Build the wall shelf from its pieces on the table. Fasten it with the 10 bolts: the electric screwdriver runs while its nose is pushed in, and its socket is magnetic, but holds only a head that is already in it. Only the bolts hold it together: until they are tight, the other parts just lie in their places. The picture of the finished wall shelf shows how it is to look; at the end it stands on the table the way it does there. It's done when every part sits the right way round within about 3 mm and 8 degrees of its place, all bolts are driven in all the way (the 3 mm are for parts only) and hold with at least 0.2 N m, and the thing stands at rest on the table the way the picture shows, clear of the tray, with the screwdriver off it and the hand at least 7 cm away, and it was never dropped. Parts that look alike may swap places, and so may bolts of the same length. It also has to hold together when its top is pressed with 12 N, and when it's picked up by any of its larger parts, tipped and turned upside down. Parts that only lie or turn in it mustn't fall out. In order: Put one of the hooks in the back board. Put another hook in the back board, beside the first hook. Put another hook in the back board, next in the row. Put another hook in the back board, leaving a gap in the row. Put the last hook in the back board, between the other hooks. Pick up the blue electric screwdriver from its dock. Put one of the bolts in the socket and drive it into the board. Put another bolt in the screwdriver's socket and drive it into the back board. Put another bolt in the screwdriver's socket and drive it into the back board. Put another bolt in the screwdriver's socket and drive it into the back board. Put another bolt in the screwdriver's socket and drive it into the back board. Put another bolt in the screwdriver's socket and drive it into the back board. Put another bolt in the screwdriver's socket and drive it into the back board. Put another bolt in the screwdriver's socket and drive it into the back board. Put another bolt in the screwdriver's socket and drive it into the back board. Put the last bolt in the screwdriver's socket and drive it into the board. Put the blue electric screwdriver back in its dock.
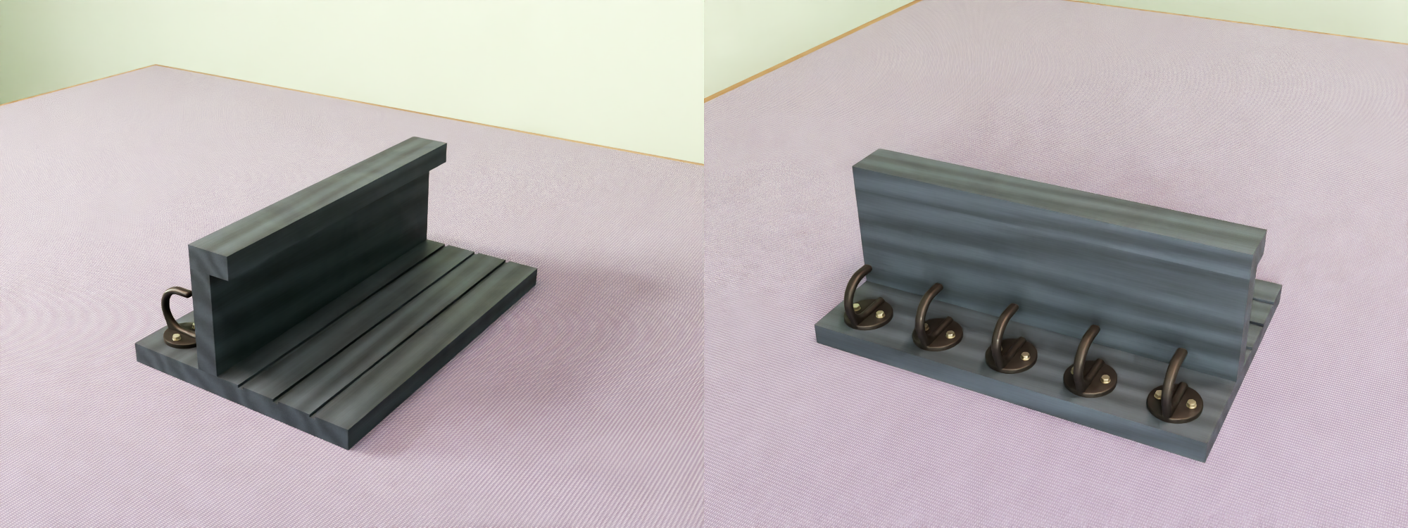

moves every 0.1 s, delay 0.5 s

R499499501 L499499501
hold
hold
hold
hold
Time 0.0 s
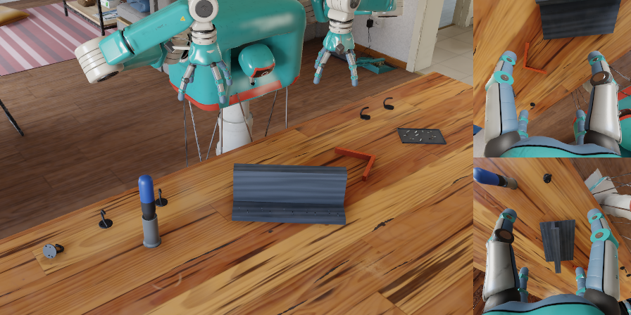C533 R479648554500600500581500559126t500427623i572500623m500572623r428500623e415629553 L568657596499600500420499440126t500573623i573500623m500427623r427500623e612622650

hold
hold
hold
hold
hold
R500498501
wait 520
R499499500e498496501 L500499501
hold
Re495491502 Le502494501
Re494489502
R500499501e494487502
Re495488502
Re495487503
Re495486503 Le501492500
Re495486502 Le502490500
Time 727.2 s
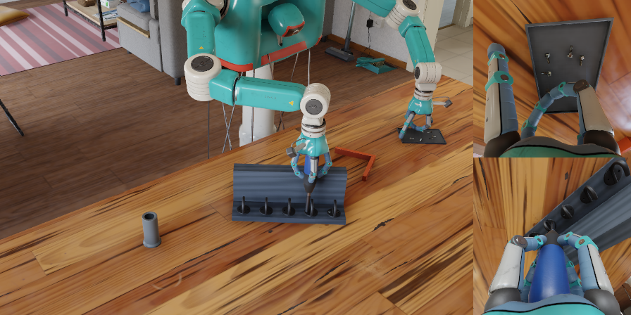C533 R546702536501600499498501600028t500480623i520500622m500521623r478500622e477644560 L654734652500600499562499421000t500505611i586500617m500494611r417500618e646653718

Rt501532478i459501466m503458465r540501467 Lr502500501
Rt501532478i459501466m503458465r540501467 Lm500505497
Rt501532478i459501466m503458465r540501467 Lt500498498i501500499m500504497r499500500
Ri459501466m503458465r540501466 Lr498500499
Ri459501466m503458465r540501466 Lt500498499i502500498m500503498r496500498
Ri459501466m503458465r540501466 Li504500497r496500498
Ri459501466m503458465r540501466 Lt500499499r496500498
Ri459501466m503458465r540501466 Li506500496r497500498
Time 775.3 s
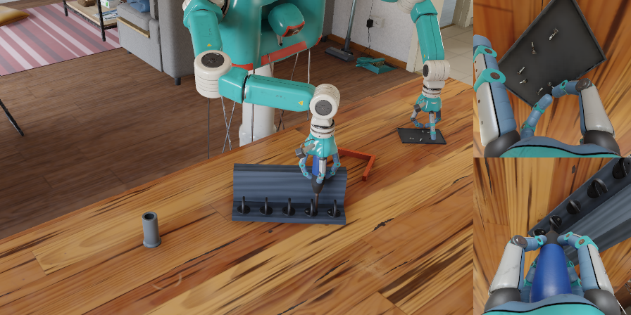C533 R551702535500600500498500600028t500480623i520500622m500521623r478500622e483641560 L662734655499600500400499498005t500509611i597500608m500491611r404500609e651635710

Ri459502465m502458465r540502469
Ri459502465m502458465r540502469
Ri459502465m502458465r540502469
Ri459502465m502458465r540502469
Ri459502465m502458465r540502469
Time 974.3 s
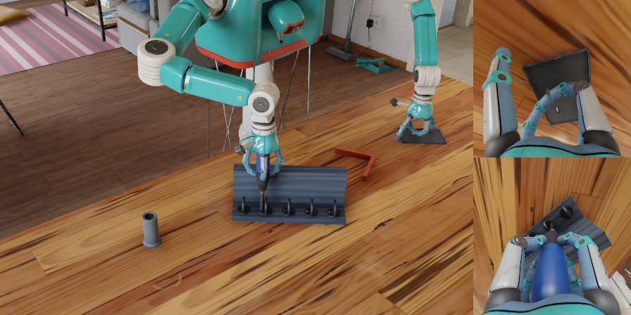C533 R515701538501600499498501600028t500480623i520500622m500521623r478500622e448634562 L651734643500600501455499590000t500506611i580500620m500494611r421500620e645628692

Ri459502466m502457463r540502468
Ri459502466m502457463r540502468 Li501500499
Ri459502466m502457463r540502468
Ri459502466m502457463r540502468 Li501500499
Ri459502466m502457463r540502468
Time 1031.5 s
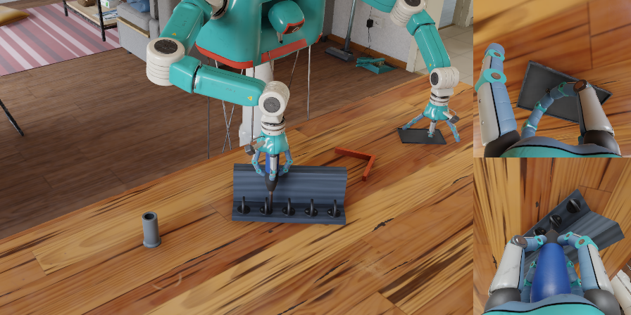C533 R521701538500600500498500600028t500480623i520500622m500521623r478500622e454633560 L664734641498600500457499410000t500506611i586500616m500494611r410500614e644643699

Rt501532478m502457463
Rt501532478m502457464
Rt501532478m502457464
Rt501532478m502457464
Rt501532478m502457463
Rt501532478m502457463
Rt501532478m502457464
Rt501532478m502457464
Rt501532478m502457463
Rt501532478m502457463
Rt501532478m502457464
Rt501532478m502457464
Rt501532478m502457463
Rt501532478m502457463
Rt501532478m502457463
Rt501532478m502457464
Rt501532478m502457464
Rt501532478m502457463
Rt501532478m502457463
Rt501532478m502457464
Rt501532478m502457464
Rt501532478m502457463 Lt500499499
Rt501532478m502457463
Rt501532478m502457463 L499497500
R499495501t501532478m502457464 L499490500m500502498
R499489501t501532478m502457464 L498482499499501500500
R500482499t501532478m502457463 L489479496497506501500
R501476499t501532478m502457463 L477480493494511502500
R501472500t501532478m502457463 L465484489491516503500t500498499m500503498
R501467499t501532478m502457463 L458487484489519504500
R501462499t501532478m502457463 L456488482488520503500
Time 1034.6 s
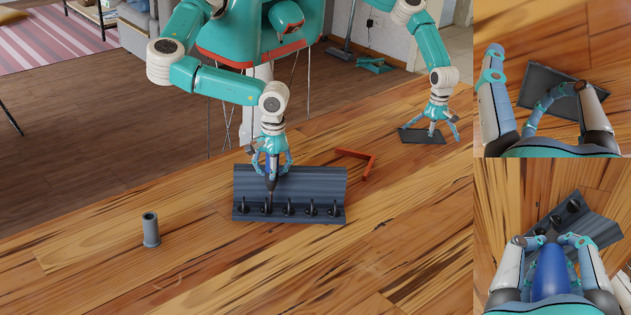C533 R521701538500600500498500600028t500480623i520500622m500521623r478500622e453633560 L664733641498600500457499410000t500506611i586500616m500495611r410500614e644642700

R500459500t501532478m502457463 L457487481488521502500
R500459502501500499500t501532478m502457463 L456487481487521501500
R502461504502500498500t501532478m502457463 L455488481486520501500
R508472509507500497500t501532478m502457463 L455490483486519500500
R516484514513501494500t501532478m502457463 L456490483486519499500
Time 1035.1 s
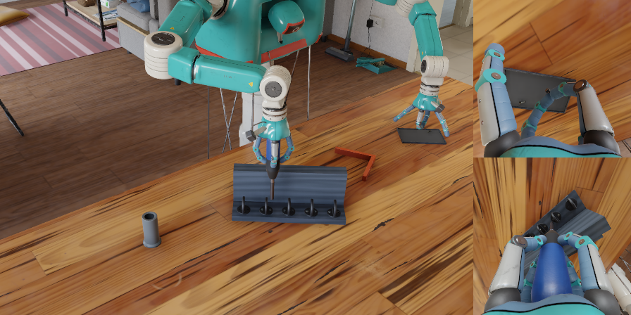C533 R521689537500600500498500600028t500480623i520500622m500521623r479500622e453628559 L650724635493599488438486423000t500506611i586500616m500494611r410500614e648637705

R522494517518502491500t501532478m502457463 L457489483486519498500
R525499519521502490500t501532478m502457463 L458488483485519497500
R525502521523501489500t501532478m502457463 L459488483484519496500
R525504522524501488500t501532478m502457463r540500469 L459487483484518496500
R525506523523502489500t501532478m502457463 L457487482484517495500
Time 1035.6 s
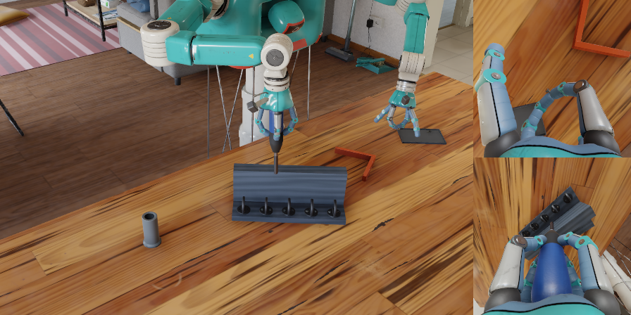C533 R523670539503600505498495600028t500480623i520500622m500521623r479500622e453620559 L625718624483593468414470458000t500505611i586500616m500494611r410500614e648638705

R523506524522502490500t501532478m502457463e513522502 L454487482484516494500e489510485
R522505523520501491500t501532478m502457463 L455487483483516494500
R520506521517501492500t501532478m502457463 L459487484483515493500
R517506520512501494500t501532478m502457463 L462488485484514493500
R512505519506500497500t501532478m502457463 L465489485485512493500
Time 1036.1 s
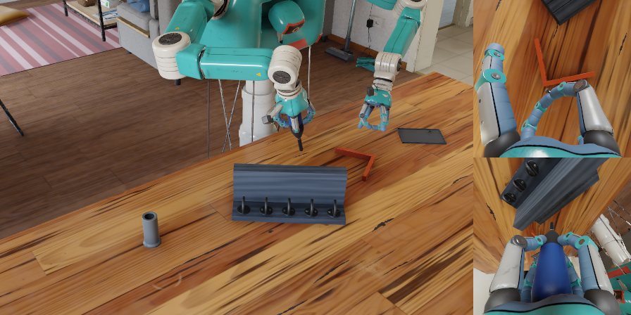C533 R537670550522588543496457590028t500480623i520500622m500521623r479500622e460629558 L602713614474583451405470500000t500505611i586500616m500494611r410500614e645641701

R509504517502500499500t501532478m502457463 L472492489488509495500
R507504516t501532478m502457463 L480495493492506496500
R506503513t501532478m502457463 L489497497495503498500
R504502510t501532478m502457463 L496498500
R503502508t501532478m502457463e501500500
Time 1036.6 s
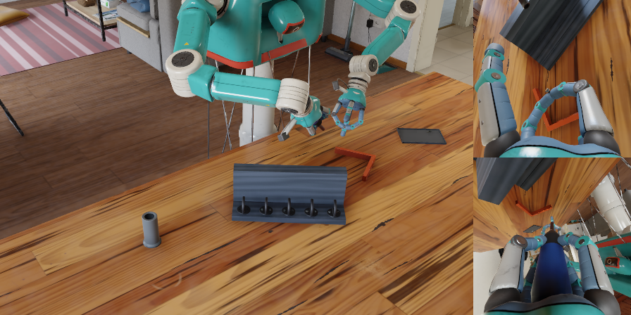C533 R549675562535563569489430570028t500480623i520500622m500521623r479500622e467642560 L579706604466569436407488535000t500505611i586500616m500494611r410500614e638648693

R502501506t501532478m502457463
R501500504t501532478m502457463
R500500504t501532478m502457463
R500499503t501532478m502457463
Rt501532478m502457463
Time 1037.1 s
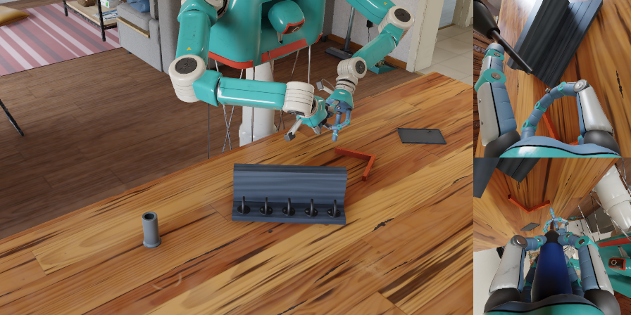C533 R554678569536562570489429569028t500480623i520500622m500521623r479500622e468645561 L569705600463562431411499546000t500505611i586500616m500495611r410500614e634654691

Rt501532478m502457463
Rt501532478m502457463
Rt501532478m502457463
Rt501532478m502457463
Rt501532478m502457463
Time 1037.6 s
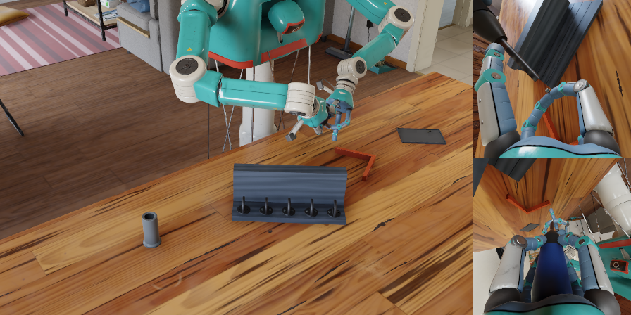C533 R555680572536562570489429569028t500480623i520500622m500521623r479500622e469645561 L569705600463562431411498546000t500505611i586500616m500495611r410500614e634654691

Rt501532478m502457463
Rt501532478m502457463
Rt501532478m502457463
Rm502457463
Rm502457463
Rm502457463
Rm502457463
Rm502457463
Rm502457463
Rm502457463
Rm502457463
Rm502457463
Rm502457463
Rm502457463
Rm502457463
Rt501532478m502457463
Rt501532478i459500465m502457463
Rt501532478m502458463
Rt501532478m502458463
Rm502457463
Rm502458463
Rm502458463 Lm500502499
Rm502458463
Rt501532478m502458464
Rt501532478m502458464
Rm502458463
Rm502457463
Rt501532478m502458464
Rt501532478m502458464
Rm502458463
Rm502458463
Rt501532478m502458464
Rt501532478m502458464
R499498502t501532478m502458464
R499498504501500499500m502458463
R500499505m502458463
R501501506t501532478m502458464
R501501505t501532478m502458464
R501500504t501532478m502458464
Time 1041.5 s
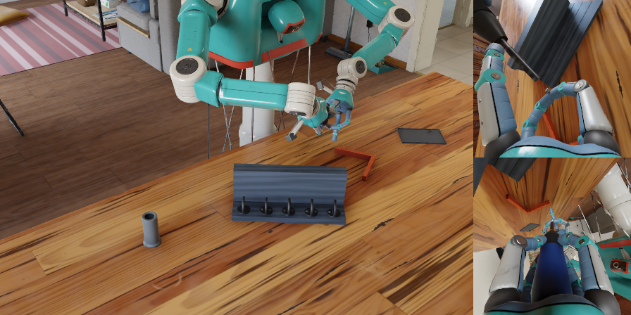C533 R555680572536562570489429569028t500480623i520500622m500521623r479500622e469645561 L569705600463562431411498546000t500505611i586500616m500494611r410500614e634654691

R501499504m502458463
R501499503m502458463
R501500503t501532478m502458464
R501500503t501532478m502458464
R501500503t501532478m502458464
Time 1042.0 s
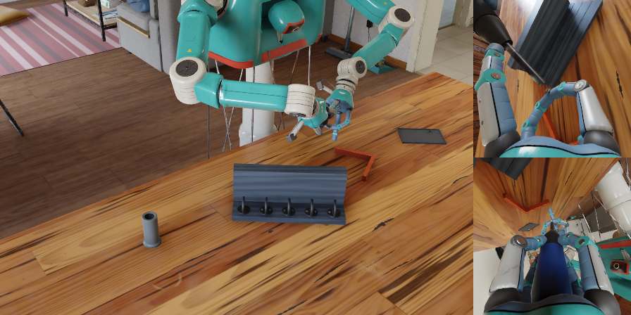C533 R555681574536561571488428568028t500480623i520500622m500521623r479500622e468647562 L569705600463562431411498546000t500505611i586500616m500494611r410500614e634654691

R500499503t501532478m502458463
R500499503502503504500t501532478m502458463 Lm500503498
R500498502504508509500t501532478m502458463
R499498501506511512500m502458463
R499497501507512513500t501532478m502458464 L499497500
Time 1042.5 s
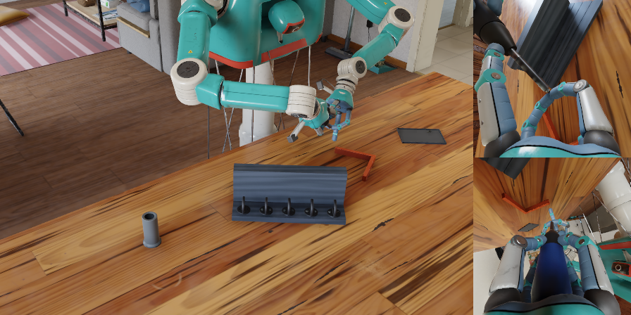C533 R556682575536561570488428568028t500480623i520500622m500521623r479500622e469648562 L569705600463562431411498546000t500505611i586500616m500494611r410500614e634654691

R500497501507512514500t501532478m502458464
R500497501507511514500t501532478m502458464
R499498501507511513500t501532478m502458464e500493497
R499498501506512513500t501532478m502458464
R499497502506512513500t501532478m502458464
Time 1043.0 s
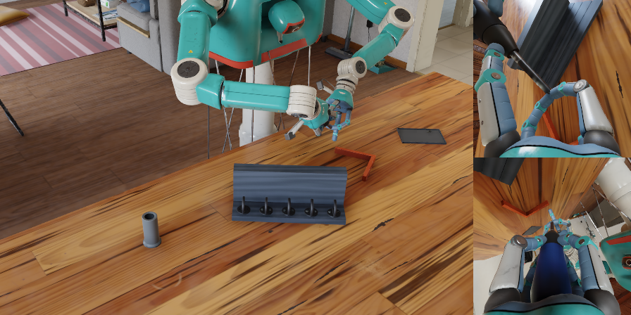C533 R557683576536561570503424565028t500480623i520500622m500521623r479500622e469647562 L569705600463562431411498546000t500505611i586500616m500494611r410500614e634654691

R499497502507512513500t501532478m502458464
R500497501507512513500t501532478m502458464
R499497501507511514500t501532478m502458464
R499497501507511514500t501532478m502458464
R500497501507512513500t501532478m502458464
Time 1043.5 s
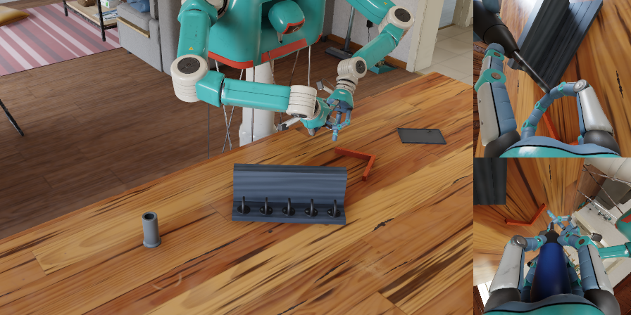C533 R557683576536561570537421550028t500480623i520500622m500521623r478500622e469645561 L569705600463562431411498545000t500505611i586500616m500494611r410500614e634654691

R500497501506512513500t501532478m502458464
R499497501506512513500t501532478m502458464
R499498501507512513500t501532478m502458464
R499498501507511513500t501532478m502458464
R500498501505508509500t501532478m502458464
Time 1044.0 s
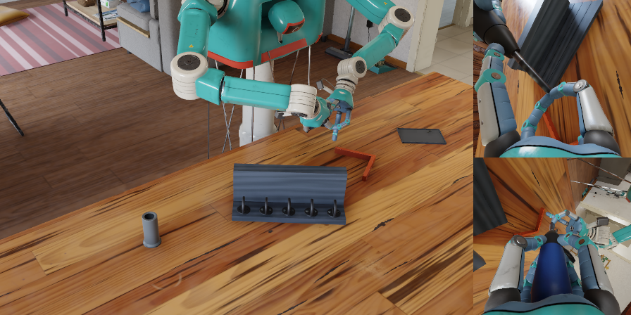C533 R557682576536561570566430528028t500480623i520500622m500521623r478500622e469643560 L569704600463562431411498546000t500505611i586500616m500495611r410500614e634653691

R500498501503504504500t501532478m502458464
Rt501532478m502458464
Rt501532478m502458464
Rt501532478m502458464
Rt501532478m502458464
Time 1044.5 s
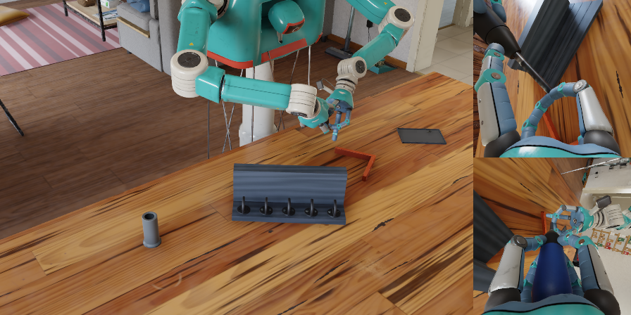C533 R557683576536562570585448503028t500480623i520500622m500521623r478500622e469641560 L569704600463562431411498546000t500505610i586500616m500496610r410500614e634653691

Rt501532478m502458464
Rt501532478m502458464
Rt501532478m502458464
Rt501532478m502458464
Rt501532478m502458464
Rt501532478m502458464
Rt501532478m502458464
Rt501532478m502458464
Rt501532478m502458464
Rt501532478m502458464
Rt501532478m502458464
Rt501532478m502458464
Rt501532478m502458464
Rt501532478m502458464
Rt501532478m502458464
Rt501532478m502458464
Rt501532478m502458464
Rt501532478m502458464
Rt501532478m502458464
Rt501532478m502458464
Rt501532478m502458464
Rt501532478m502458464
Rt501532478m502458464
Rt501532478m502458464
Rt501532478m502458464
Rt501532478m502458464
Rt501532478m502458464
Rt501532478m502458464
Rm502458464
Rm502458464
Rm502458464
Rm502458464
Rm502458464
Rm502458464
Rm502458464
Rm502458464
Rm502458464
Rm502458464r540499469
Rm502458464r540499469
Rm502458464r540499469
Rm502458464r540499469
Rm502458464r540499469
Rm502458464r540499469
Ri459499465m502458464r540499469
Ri459499465m502458464r540499469
Ri459499465m502458464r540499469
Ri459499465m502458464r540499469
Ri459499465m502458464r540499469
Ri459499465m502458464r540499469
Ri459499465m502458464r540499469
Ri459499465m502458464r540499469
Ri459499465m502458464r540499469
Ri459499465m502458464r540499469
Ri459499465m502458464r540499469
Ri459499465m502458464r540499469
Ri459499465m502458464r540499469
Ri459499465m502458464r540499469
Ri459499465m502458464r540499469
Ri459499465m502458464r540499469
Ri459499465m502458464r540499469
Ri459499465m502458464r540499469
Ri459499465m502458464r540499469 Li501500500
Ri459499465m502458464r540499469 Lt500502500i504500498m500499500r498500498
Ri459499465m502458464r540499469 Lt500505501i508500494m500495501r495500496
Ri459499465m502458464r540499469 Lt500507501i509500493m500493501r494500495
Ri459499465m502458464 Lt500506501r495500496
Ri459499465m502458464r540499468 Lt500505501
Ri459499465m502458464r540499468 L500499501t500502500
Ri459499465m502458464r540499468 Lt500499500
